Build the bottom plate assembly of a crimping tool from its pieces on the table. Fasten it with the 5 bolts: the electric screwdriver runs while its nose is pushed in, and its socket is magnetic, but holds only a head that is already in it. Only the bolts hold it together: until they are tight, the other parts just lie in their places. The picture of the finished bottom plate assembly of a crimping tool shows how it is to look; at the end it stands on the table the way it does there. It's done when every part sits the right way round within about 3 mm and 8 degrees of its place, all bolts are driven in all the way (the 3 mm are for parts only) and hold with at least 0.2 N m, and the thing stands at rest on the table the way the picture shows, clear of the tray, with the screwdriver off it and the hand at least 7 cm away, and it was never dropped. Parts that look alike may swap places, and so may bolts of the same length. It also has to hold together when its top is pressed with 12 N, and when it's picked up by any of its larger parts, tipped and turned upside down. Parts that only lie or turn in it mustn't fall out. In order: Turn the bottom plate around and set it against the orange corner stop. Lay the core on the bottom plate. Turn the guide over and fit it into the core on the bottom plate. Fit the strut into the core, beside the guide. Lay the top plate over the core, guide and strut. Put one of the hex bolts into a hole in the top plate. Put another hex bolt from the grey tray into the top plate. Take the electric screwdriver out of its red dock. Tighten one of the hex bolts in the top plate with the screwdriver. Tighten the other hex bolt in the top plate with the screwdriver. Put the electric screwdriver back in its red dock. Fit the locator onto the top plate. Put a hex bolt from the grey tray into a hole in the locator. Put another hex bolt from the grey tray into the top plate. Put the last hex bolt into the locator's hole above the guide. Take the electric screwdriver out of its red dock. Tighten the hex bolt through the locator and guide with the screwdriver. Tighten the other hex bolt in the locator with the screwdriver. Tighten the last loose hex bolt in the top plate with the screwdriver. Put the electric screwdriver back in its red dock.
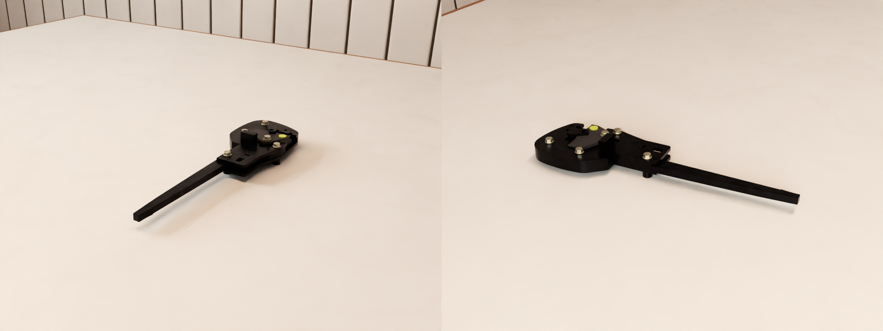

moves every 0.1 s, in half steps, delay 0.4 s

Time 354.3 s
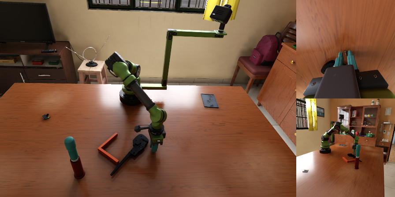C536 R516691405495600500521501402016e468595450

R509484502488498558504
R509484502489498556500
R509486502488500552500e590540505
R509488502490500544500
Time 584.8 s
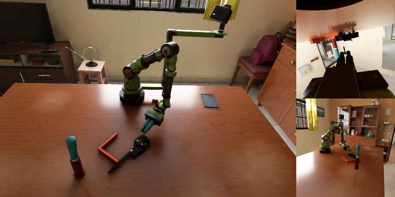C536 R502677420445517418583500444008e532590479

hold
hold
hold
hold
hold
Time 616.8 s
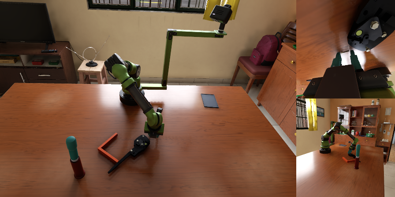C536 R517691429506591542401500513030e467596450

R505494504520448504504
R504492501522444505500
R503492500520444507503
R503492500519444508500
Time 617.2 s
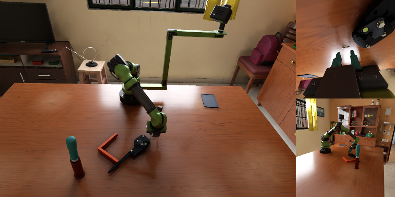C536 R518688429497588548400500495030e470597448

R504492498519442511500
R504492495517442514500e574520499
R504494493516442516500
R502494491514442517500
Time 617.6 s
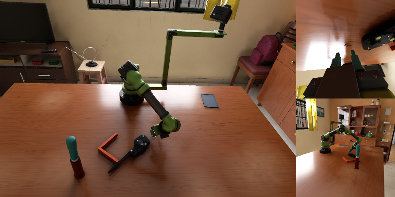C536 R519686430472579555411500455034e483602444

R505492491512444517506
R505492491510448516500
R505492491507452516500
R504494493506460515500
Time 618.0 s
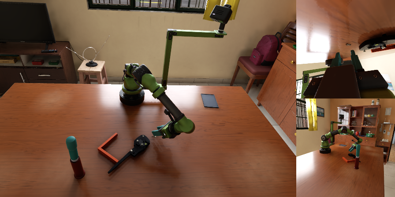C536 R520685428442568546438500422033e498606444

R504494493503468513497
R502496494501476508500
R501498496501484506500
hold
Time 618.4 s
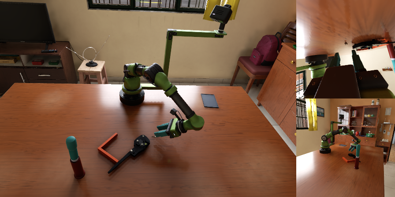C536 R521683426421556524471500404039e512606449

hold
R500500500500500500500
hold
hold
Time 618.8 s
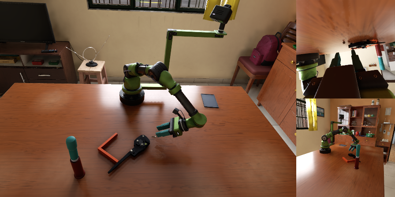C536 R521682425415551512486500401036e517606451

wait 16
R500500500500500500490
R497504500
R489514501500498500479
R483524502e483510486
R483530502
R487528503
R493520502501498498500
R497512500
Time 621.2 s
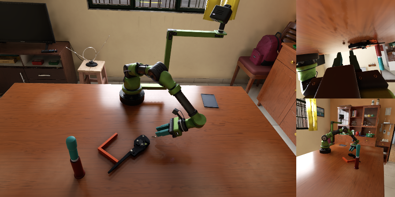C536 R520683425415551511487500401018e517606451

R500506500500500500500
hold
hold
hold
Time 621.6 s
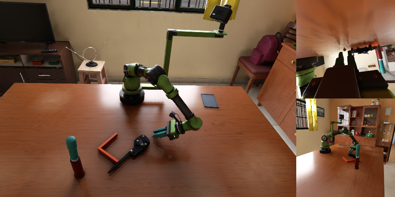C536 R517689426415552511488500401015e514609448

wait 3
R500504500
R500506500
R500506500
hold
hold
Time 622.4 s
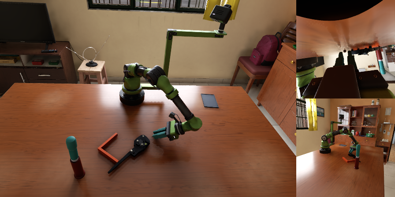C536 R517690426415551511487500401015e514609448

hold
hold
hold
hold
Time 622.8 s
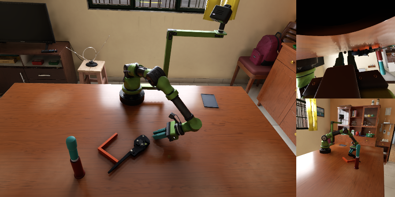C536 R517691426415551511487500401015e515610448

hold
hold
R500498500
R500496500500500500485
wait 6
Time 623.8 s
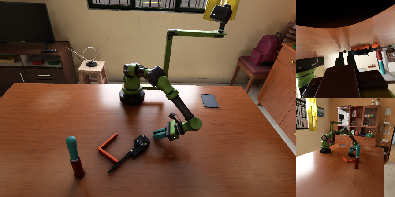C536 R517690426415551511487500401013e514610448

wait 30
R500492500
R500476500500502500500
R498470499499512494500
R498476499499528489500
R500486497496542483500
R501494496493552481500e451504477
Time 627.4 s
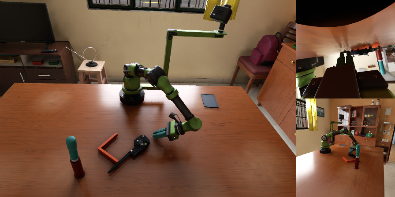C536 R517689426415551511487500401008e514609448

R502498494490556478500
R502500494488558480500
R502500491486558483500
R503500490483558483500
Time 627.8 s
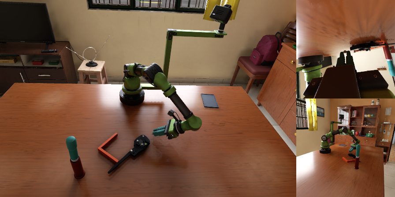C536 R517685426422558525469500405008e510606448

R503498490480558483500
R502498488480558486500e424488497
R502498486479558488500
R503498484479558491500
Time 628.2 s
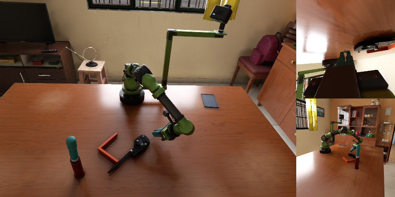C536 R517684424448571547432500426008e497606444

R503496481477558494500
R501498480477558496500
R498496480476560498500
R497496479476560501500e457470527
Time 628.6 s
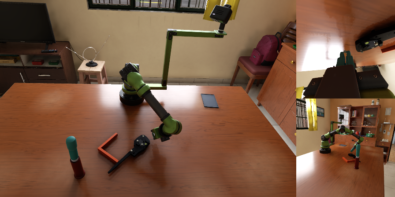C536 R518684421482584551406500467008e479603444

R495494478475558505500
R494496479478558508500
R491494480478558510500
R490494478478558510500e498466530
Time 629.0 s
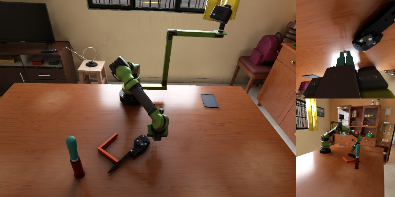C536 R518683417504592538401500510008e469596449

R490492478478558513500
R488492480482558516500
R487492481485558518500
R486494483486558520500
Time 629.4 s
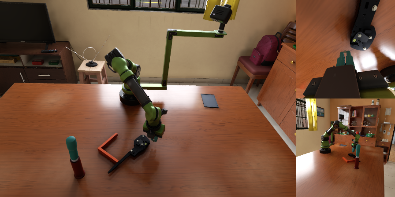C536 R517682412510598519414499551008e467589455

R484494484488558521500e536486510
R484494484489560522500
R483492486492560522500
R483492489495558525500
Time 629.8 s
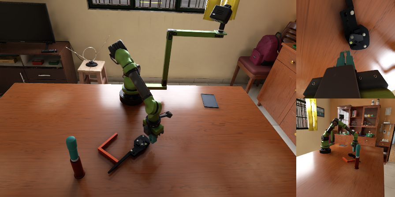C536 R514681408504600504439500579008e471584459

R482492490498558524500
R483494489501558524500
R485494490502556523500
R487494494505552522500e526530472
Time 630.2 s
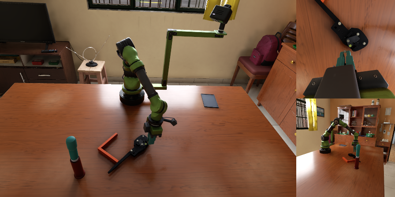C536 R510679405486599498484500599008e482582460

R488502495506542518500
R493516496505532512500
R496526499504520508500
R497524500
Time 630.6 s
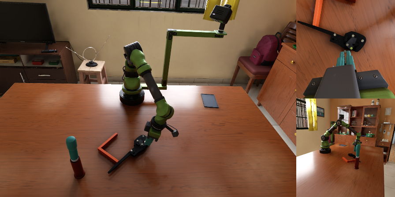C536 R507678403471596507522500598008e488585457

R497516500
R500508500
hold
hold
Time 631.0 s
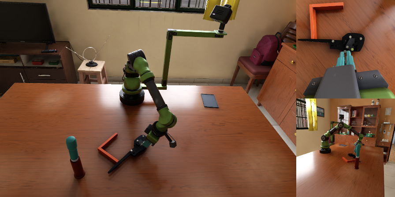C536 R506680402464592518546500589008e492592452

hold
hold
R500500500500502500500
hold
R500500500500500500500
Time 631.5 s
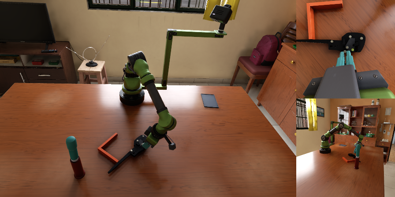C536 R505683402464592519546500589008e492593451

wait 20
R500502500
R500506500
R500510500
hold
hold
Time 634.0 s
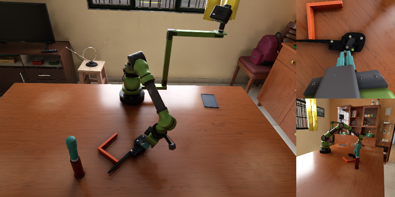C536 R505683402464592519546500589008e492593451

hold
hold
hold
hold
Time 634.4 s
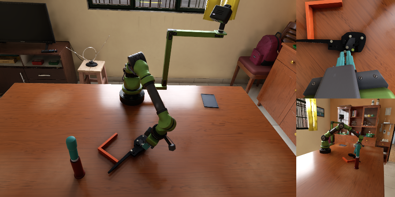C536 R505684402464592519546500589008e492593450

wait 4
R500504500
R500508500
R500512500
R500512500
R500512500
R500500500
hold
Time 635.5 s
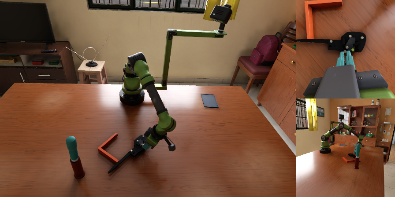C536 R505685402464592519546500589008e492594450

hold
hold
hold
hold
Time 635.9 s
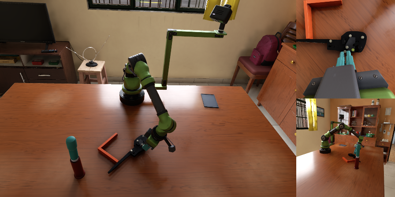C536 R505686402464591519546500589008e492594450

hold
hold
hold
hold
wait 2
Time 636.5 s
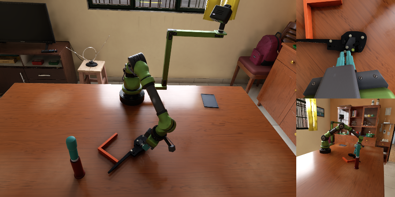C536 R505686402464592519546500589008e492594450

hold
hold
hold
hold
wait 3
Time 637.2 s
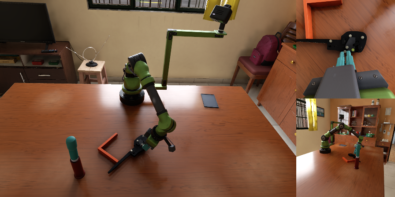C536 R505686402464592519546500589008e492594450

hold
hold
R501496498
R503490497
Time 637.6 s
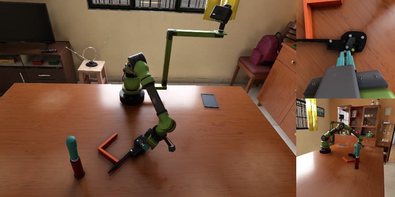C536 R505686402464592519546500589008e492594450

hold
hold
hold
hold
hold
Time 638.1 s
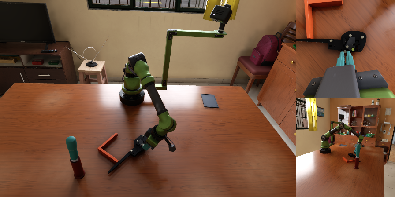C536 R506684402464592519546500589008e493594450

hold
hold
R500502500
R500506500
R500508500
R500500500
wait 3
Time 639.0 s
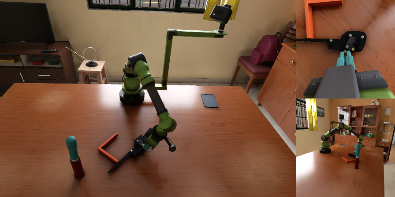C536 R506685402464591519546500589008e493594450

hold
hold
hold
hold
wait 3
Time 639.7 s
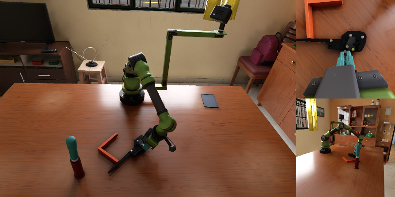C536 R506685402464592519546500589008e493594450

hold
hold
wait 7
R502498501
hold
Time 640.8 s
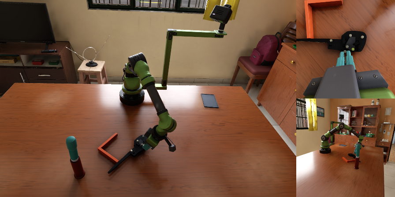C536 R506685402464592519546500589008e493594450

hold
hold
hold
hold
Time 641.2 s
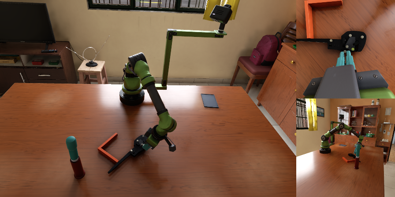C536 R506685402464592519546500589008e493594450

hold
hold
R500502500
R499506502
R499510502
R500500500
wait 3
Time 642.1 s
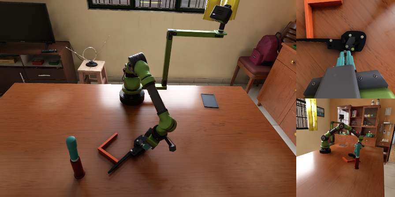C536 R506685402464592519546500589008e493594450

hold
hold
hold
hold
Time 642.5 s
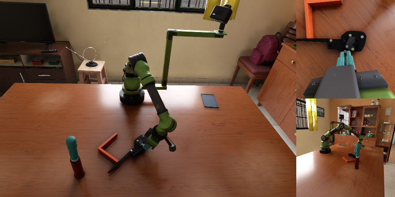C536 R506685402464592519546500589008e493594450

hold
hold
hold
hold
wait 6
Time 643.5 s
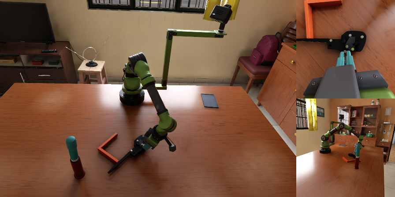C536 R506685402464592519546500589008e493594450

hold
R499500502
R497498500
hold
R498498499
